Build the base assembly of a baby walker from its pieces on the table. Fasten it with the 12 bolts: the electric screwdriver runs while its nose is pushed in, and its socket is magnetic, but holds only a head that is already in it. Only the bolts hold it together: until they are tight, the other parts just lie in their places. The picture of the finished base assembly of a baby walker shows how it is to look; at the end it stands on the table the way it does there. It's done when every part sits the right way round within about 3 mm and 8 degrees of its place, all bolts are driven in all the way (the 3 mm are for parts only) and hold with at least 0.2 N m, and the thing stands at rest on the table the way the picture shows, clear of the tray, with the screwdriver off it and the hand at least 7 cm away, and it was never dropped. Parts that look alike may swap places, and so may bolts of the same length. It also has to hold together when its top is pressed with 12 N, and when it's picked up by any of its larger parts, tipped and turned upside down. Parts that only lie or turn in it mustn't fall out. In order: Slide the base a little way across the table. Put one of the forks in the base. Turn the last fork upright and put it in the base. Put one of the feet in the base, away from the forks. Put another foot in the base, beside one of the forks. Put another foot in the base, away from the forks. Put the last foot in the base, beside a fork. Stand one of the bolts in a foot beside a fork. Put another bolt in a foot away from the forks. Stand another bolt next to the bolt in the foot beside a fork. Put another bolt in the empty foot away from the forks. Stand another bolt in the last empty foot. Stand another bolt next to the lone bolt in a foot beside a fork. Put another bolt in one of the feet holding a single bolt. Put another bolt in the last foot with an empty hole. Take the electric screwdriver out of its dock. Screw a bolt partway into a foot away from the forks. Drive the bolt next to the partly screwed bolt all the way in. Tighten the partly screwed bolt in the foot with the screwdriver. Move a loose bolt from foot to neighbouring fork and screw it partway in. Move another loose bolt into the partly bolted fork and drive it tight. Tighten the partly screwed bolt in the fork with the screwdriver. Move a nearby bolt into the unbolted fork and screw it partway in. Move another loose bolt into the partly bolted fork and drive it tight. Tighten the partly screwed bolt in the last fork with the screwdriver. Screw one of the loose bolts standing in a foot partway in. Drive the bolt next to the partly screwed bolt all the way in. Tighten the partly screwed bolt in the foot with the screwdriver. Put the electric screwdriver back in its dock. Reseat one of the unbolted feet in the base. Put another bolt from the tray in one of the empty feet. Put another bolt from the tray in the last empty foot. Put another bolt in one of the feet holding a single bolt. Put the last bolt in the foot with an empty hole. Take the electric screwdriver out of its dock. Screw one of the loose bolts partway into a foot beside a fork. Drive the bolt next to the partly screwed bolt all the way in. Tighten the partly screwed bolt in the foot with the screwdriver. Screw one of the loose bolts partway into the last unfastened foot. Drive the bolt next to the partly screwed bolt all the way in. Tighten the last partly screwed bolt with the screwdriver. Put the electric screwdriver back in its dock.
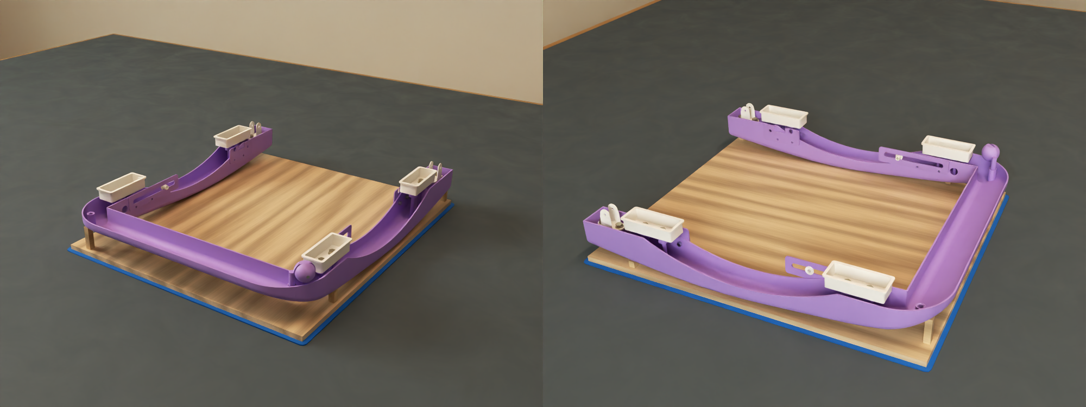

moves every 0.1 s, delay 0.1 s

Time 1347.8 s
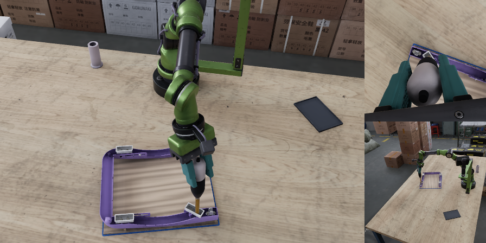C546 R510690388519595476418502443037e505632479

hold
hold
hold
hold
hold
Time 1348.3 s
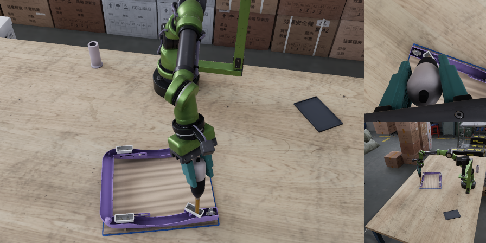C546 R510690388519595476418502443037e505632479

hold
hold
hold
hold
hold
hold
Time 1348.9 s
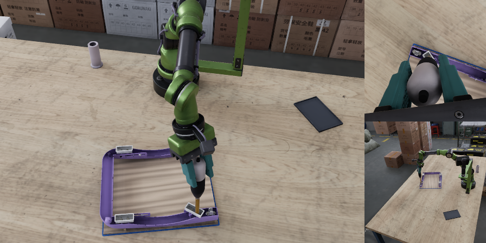C546 R510690388519595476418502443037e505632479

hold
hold
hold
hold
hold
R500499500
